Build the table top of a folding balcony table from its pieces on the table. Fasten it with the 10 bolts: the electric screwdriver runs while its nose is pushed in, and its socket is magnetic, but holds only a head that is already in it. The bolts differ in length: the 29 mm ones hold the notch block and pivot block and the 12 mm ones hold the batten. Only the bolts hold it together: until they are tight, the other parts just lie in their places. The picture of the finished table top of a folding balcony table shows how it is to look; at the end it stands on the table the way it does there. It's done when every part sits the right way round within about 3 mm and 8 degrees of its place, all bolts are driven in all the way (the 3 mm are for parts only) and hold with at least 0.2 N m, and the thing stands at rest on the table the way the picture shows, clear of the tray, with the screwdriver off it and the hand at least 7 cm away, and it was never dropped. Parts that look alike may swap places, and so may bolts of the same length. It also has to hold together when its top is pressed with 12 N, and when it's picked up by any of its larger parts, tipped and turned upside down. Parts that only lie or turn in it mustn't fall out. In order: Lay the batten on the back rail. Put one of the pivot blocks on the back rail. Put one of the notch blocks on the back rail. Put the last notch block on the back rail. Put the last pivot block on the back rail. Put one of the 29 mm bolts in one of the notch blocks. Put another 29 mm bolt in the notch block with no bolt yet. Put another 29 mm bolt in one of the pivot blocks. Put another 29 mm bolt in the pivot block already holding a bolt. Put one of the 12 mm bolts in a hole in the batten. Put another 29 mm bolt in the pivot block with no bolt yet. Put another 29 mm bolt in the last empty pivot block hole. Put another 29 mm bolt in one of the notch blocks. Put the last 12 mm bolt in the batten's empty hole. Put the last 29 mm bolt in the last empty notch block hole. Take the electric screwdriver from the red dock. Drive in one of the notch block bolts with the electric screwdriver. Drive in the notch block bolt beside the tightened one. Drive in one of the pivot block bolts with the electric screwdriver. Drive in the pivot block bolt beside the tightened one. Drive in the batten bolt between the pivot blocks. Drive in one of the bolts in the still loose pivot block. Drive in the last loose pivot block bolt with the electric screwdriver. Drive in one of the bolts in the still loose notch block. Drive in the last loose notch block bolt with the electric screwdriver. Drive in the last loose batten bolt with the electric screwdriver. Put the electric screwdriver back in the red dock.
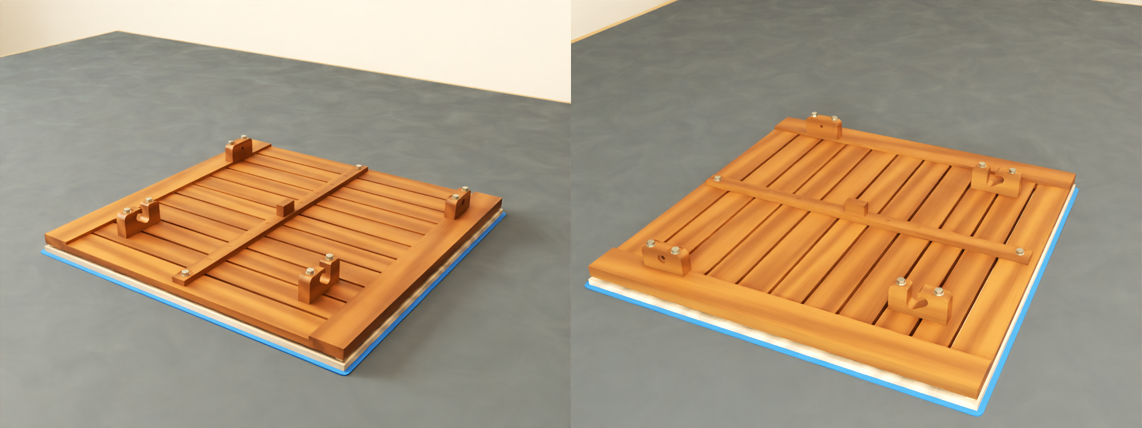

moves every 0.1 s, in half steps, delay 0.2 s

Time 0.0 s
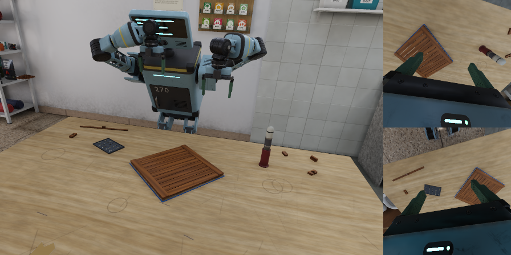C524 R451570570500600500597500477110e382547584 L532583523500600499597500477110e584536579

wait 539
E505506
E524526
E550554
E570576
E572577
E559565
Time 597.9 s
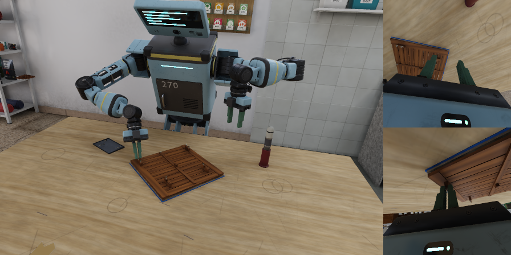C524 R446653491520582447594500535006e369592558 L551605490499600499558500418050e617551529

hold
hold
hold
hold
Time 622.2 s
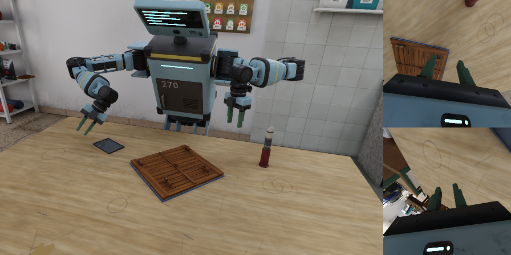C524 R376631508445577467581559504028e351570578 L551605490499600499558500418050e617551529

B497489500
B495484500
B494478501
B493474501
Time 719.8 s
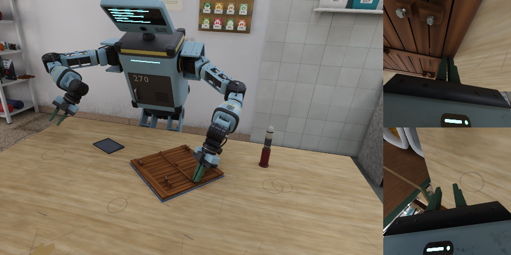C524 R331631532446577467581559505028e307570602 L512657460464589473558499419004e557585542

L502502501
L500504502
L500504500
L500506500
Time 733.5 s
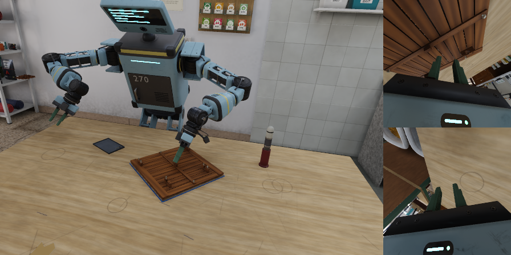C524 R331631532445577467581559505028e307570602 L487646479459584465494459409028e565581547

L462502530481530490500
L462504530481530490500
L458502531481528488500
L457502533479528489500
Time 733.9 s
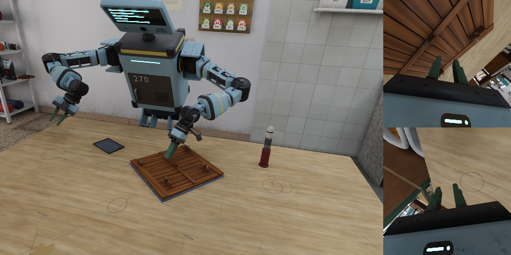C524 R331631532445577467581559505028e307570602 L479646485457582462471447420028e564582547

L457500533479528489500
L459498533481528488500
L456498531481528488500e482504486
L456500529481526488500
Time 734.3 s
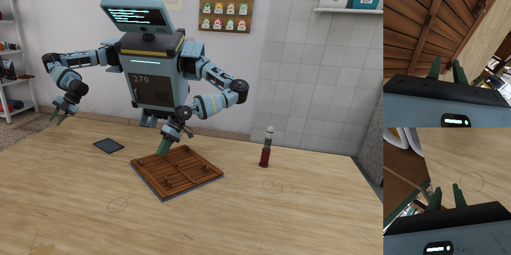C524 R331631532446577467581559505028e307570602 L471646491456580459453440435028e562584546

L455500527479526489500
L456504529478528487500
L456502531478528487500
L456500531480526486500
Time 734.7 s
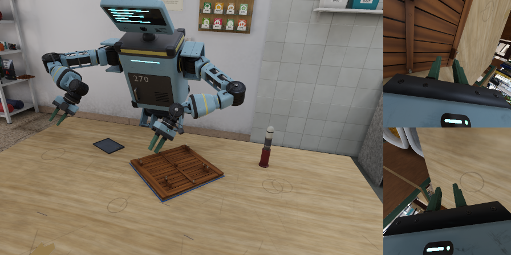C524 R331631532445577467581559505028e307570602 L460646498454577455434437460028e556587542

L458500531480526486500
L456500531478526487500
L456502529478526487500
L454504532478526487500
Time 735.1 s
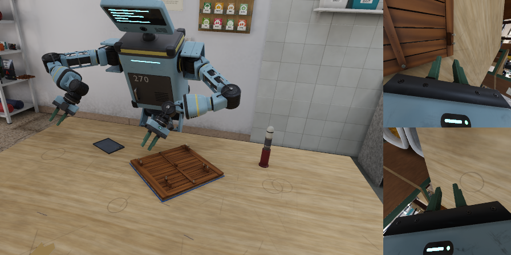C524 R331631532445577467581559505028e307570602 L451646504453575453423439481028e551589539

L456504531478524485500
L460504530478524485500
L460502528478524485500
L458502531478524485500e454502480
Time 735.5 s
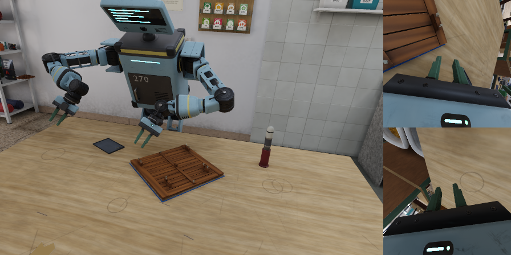C524 R331631532445577467581559505028e307570602 L440647512451571450415449510028e541593535

L458500529478524485500
L459498527478524485500
L460498528479524482500
L458496529477524483500
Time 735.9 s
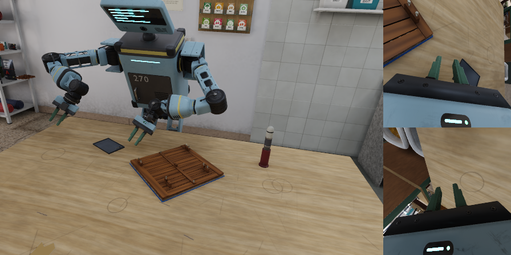C524 R331631532445577467581559505028e307570602 L432647517450569447414460531028e533594532

L456498529477524483500
L458500531478522485500
L462500530480522484500
L464502528480522484500
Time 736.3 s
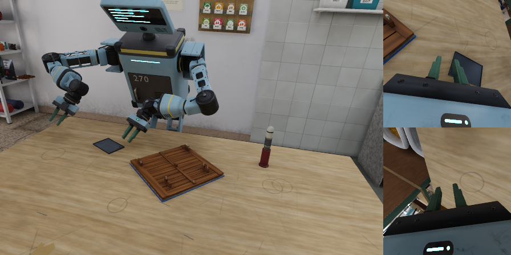C524 R331631532445577467581559505028e307570602 L423646524449566445417479552028e522594529

L468504522483518488500
L477510516487512491500
L490514509493506496500
L497516505
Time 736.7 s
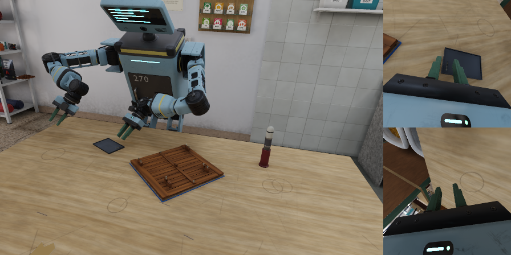C524 R331631532445577467581559505028e307570602 L414647530447563443426498567028e509595527

L500510500
hold
hold
hold
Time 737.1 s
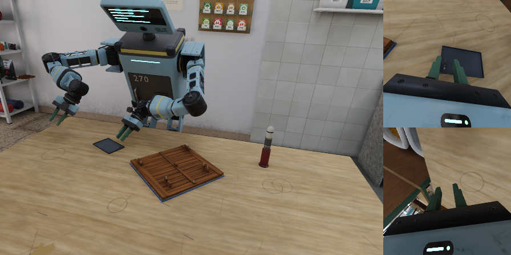C524 R331631532445577467581559505028e307570602 L413649531447562443427500568028e508596528

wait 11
L500502500500500498492
L500512502
L500524502500502500486
L500534502
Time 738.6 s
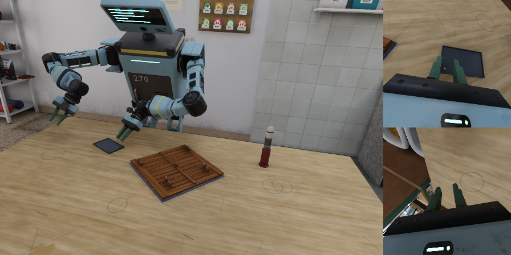C524 R331631532445577467581559505028e307570602 L413650531447563443427501568020e508596528

L500538500
L498530500
L498518500
L497508505
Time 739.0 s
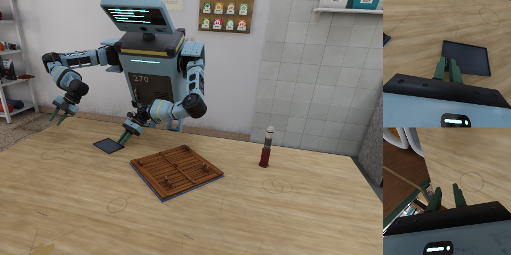C524 R331631532446577467581559505028e307570602 L413657531447563443427500568012e508600530

L493502506500500500503
L491500506
L493500506500500500495
hold
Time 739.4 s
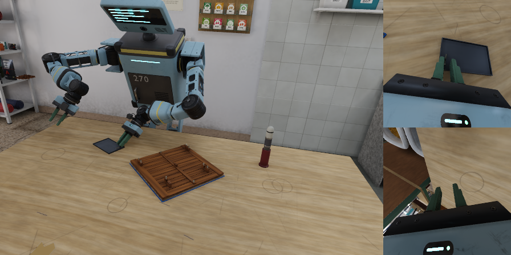C524 R331631532445577467581559505028e307570602 L412658532447563443427500569015e507601531

hold
L501500498
hold
L501500498
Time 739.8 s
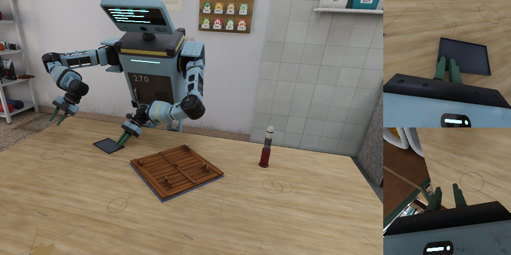C524 R331631532446577467581559505028e307570602 L411658532447563443427500569010e506601531

hold
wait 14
L500500500500498500500
L500500500500490500500
L498502500500484500500
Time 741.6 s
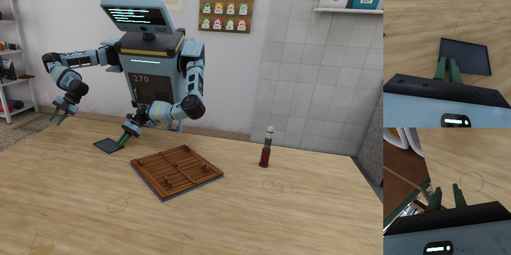C524 R331631532445577467581559505028e307570602 L412658532447563443427500568010e507601531

L499502502500480500500
L499502502500482500500e475512508
L500502500500490500500
L500502500
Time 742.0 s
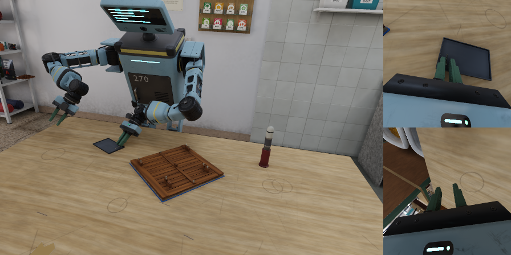C524 R331631532445577467581559505028e307570602 L411659532455563437419500558010e502605533

L502504500
hold
L500502500
hold
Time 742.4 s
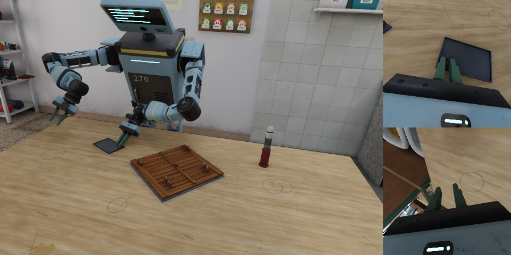C524 R331631532446577467581559505028e307570602 L412659532456563436418500557010e502605533

hold
hold
L500500500500500500490
hold
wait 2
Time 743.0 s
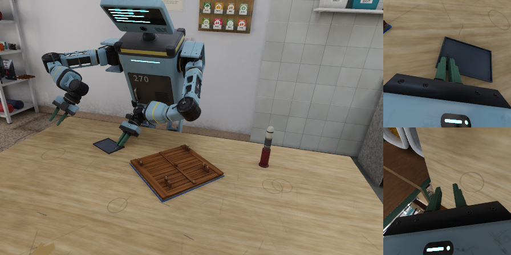C524 R331631532446577467581559505028e307570602 L411659532456563436418500557006e502605533

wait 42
L500498500
L500488500
L501476498502498500500
L509464487508492506500
L520456474512486514500
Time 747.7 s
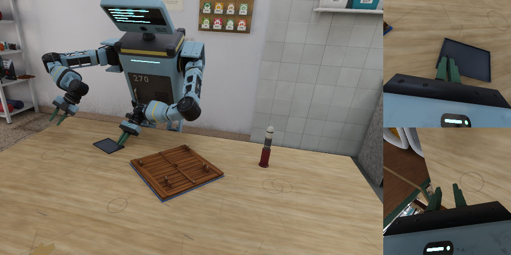C524 R331631532446577467581559505028e307570602 L412658532456563436418500557006e502604533

L527458467515482519500
L531464466519480520500
L533466465520478522500
L532466463520478522500
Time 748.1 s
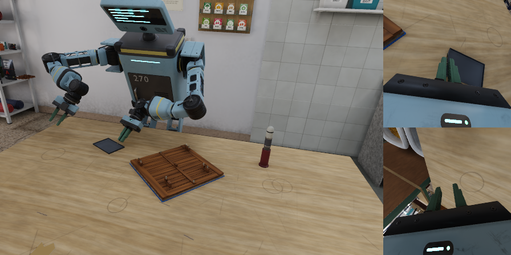C524 R331631532446577467581559505028e307570602 L417648526456565438412483545006e511601531

L532470463520478522500
L534472463520478522500
L534478463521478519500
L532480463521478519500
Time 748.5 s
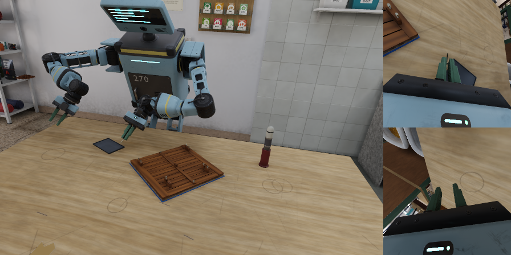C524 R331631532446577467581559505028e307570602 L425641517455567441411463525006e523598531

L532482461519476520500
L532484461519476520500
L534486463519478520500
L536490462521478519500
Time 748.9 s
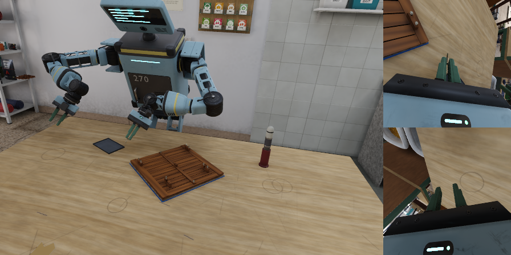C524 R331631532446577467581559505028e307570602 L432637509455569443415447503006e533597533

L537494464521476519500
L537494466521476518500
L537496466521476518500e531488511
L535498465521476518500
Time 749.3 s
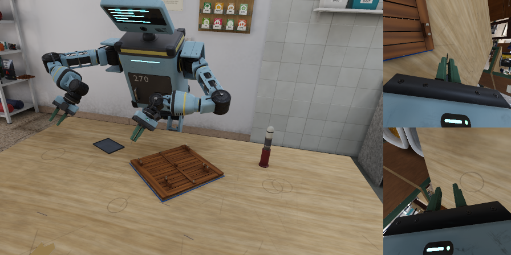C524 R331631532446577467581559505028e307570602 L440636501454571447425437479006e541595536

L535500465519476518500
L535502465521476518500
L533502465521476518500
L533500465520474516500
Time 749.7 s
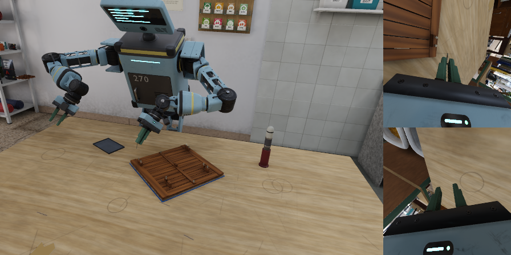C524 R331631532446577467581559505028e307570602 L448636494454573450440433457006e547593539

L533502465520474516500
L534502461521474518500
L533502459521474518500
L531502459520476516500
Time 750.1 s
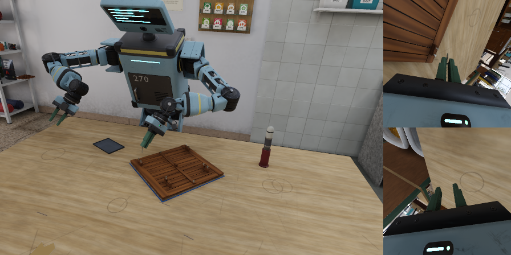C524 R331631532446577467581559505028e307570602 L455636486454575453460435436006e551592541

L532504461520476516500
L532504463520474514500
L534504463520474514500
L534504463520474516500
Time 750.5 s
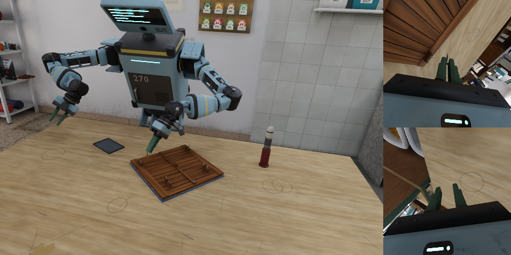C524 R331631532446577467581559505028e307570602 L462637478454577456481443420006e553591541

L534506463520472516500
L533508465520474514500
L533508467522474513500
L535508467522474513500e499492496
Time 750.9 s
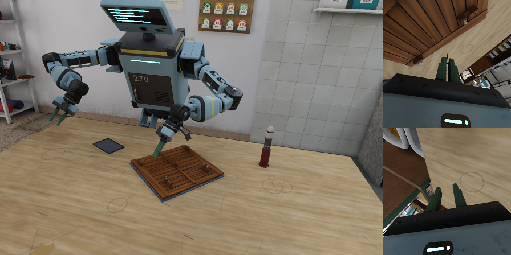C524 R331631532446577467581559505028e307570602 L469638471454578458501453412006e553591542

L535506465520472514500
L534504461519472512500
L534508463521474511500
L534508463521474511500
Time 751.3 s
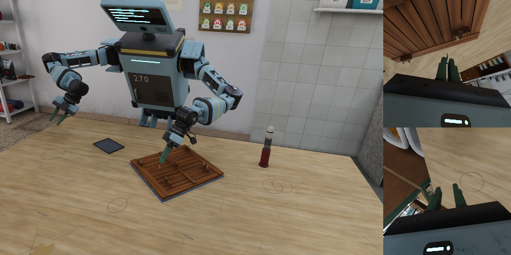C524 R331631532445577467581559505028e307570602 L476640463454580461524469408006e553590541

L535510465519472512500
L531510468517474512500
L524514471515478509500
L519516477512484507500
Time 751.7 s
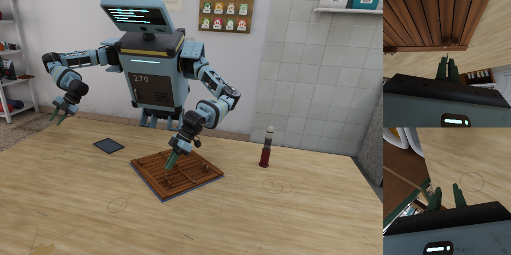C524 R331631532446577467581559505028e307570602 L484642455454581465546489412006e549591539

L509518487507490504500
L503518497
L500512502
hold
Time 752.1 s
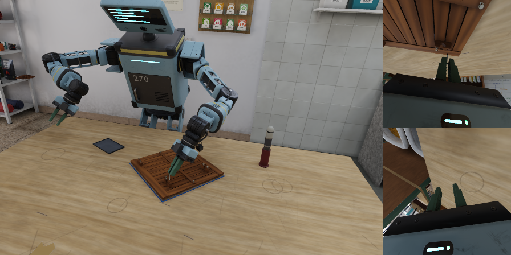C524 R331631532446577467581559505028e307570602 L486646451454582466554496416006e546593538

L500500500
hold
hold
hold
L500500500
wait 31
L500502500
L498504500
L498506500
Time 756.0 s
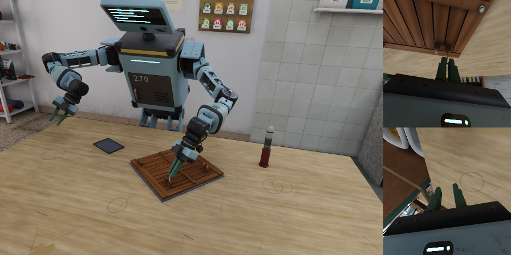C524 R331631532446577467581559505028e307570602 L487646452454582466554495416006e546593538

L500506500
L500504500
L500502500
L500502500
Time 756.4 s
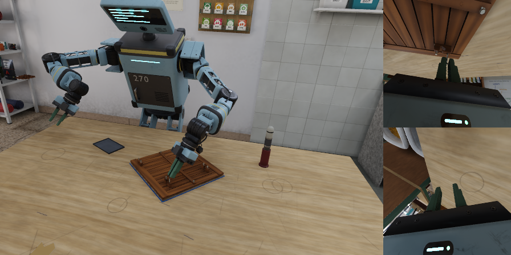C524 R331631532446577467581559505028e307570602 L486647452454582466554495416006e546593538

L500504500
hold
hold
L500502500
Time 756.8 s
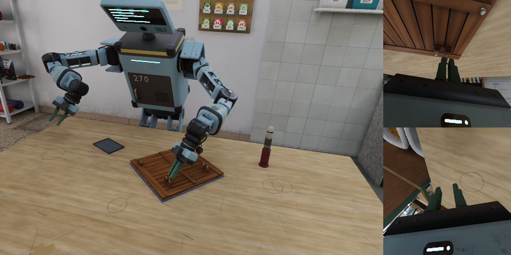C524 R331631532446577467581559505028e307570602 L486648452454582466554495416006e546594538

hold
L500502500
hold
L500504500
L500508500
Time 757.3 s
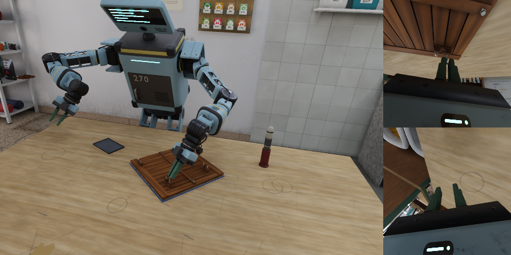C524 R331631532446577467581559505028e307570602 L486648452454582466554495416006e546594538

L502510500
L502508500
L502508500
L500510500
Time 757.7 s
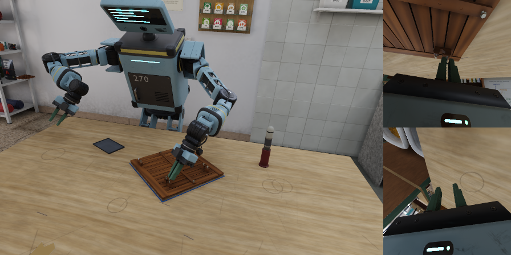C524 R331631532446577467581559505028e307570602 L487650451454582466554495416006e545594538

L500510500
L500510500
L500508500
hold
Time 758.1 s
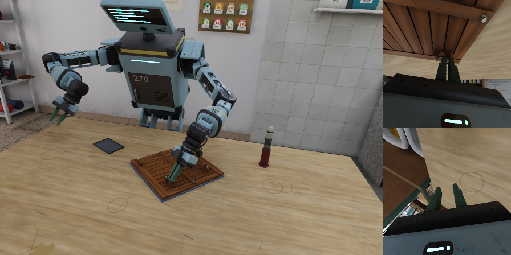C524 R331631532446577467581559505028e307570602 L487652452454582466554495416006e544595538

L500502500
L500502500
L500502500
L500502500
L500504500
hold
L500506502
hold
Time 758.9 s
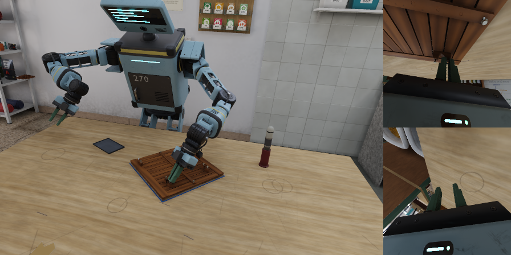C524 R331631533446577467581559505028e307570602 L487653451453582466554495416006e544596538

L500500500500500500500
L500500500502500500500
hold
hold
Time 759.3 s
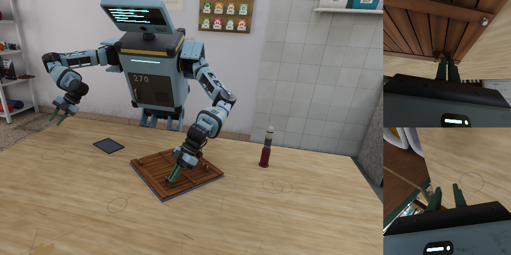C524 R331631533446577467581559505028e307570602 L487653452453581465554495416006e545596538

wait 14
L500498500
hold
L502498501
hold
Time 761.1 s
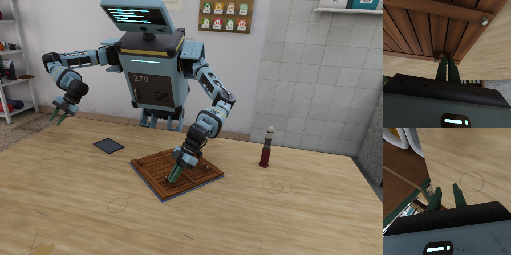C524 R331631532446577467581559505028e307570602 L487653452454582466554496416006e544596538

hold
L500502500
L500504500
hold
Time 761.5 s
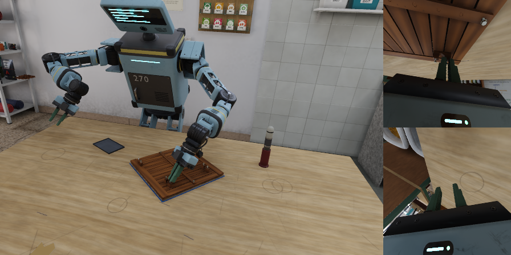C524 R331631532446577467581559505028e307570602 L487653452454582466554496416006e545596538

L500502500
L500504500
hold
L498506500
hold
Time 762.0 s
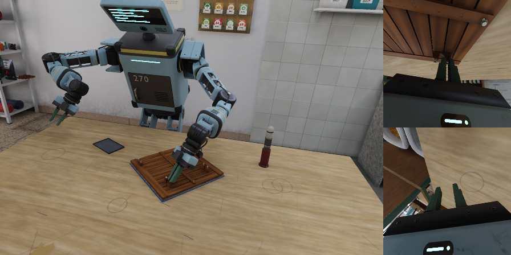C524 R331631533446577467581559505028e307570602 L487653452453581466554495416006e545596538

L500508500
L500500500
hold
hold
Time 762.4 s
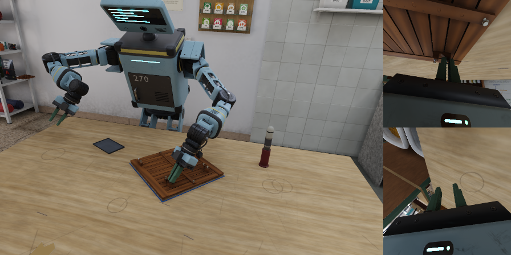C524 R331631533446577467581559505028e307570602 L487653452453581466554496416006e544596538

hold
hold
hold
hold
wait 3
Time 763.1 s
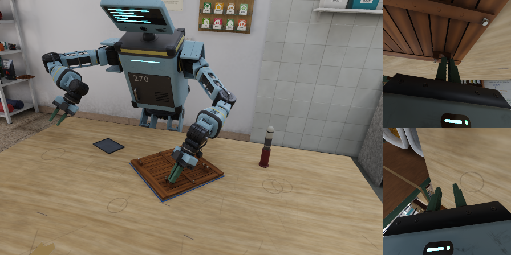C524 R331631532445577467581559505028e307570602 L487653452454582466554496416006e544596538

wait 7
L500500500500500500514
L500500500500502500505
hold
L500500500500500500503
hold
